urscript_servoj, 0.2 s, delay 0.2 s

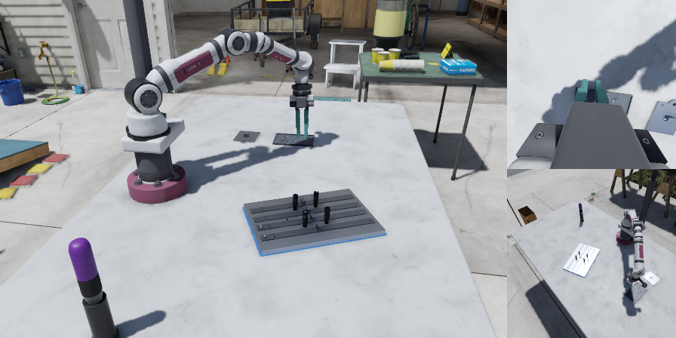R joints -45 64 52 -34 82 113, 397 344 817, 5 -19 -98, -100 -5 -4, 14. Camera 501 -946 1355, -19 87 -46, 98 20 -3
servoj([-0.7921, 1.1215, 0.9112, -0.5944, 1.4344, 1.9755])
rq_move(210)

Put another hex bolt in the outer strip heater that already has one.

servoj([-0.8486, 1.3416, 0.4892, -0.5868, 1.7045, 2.1504])
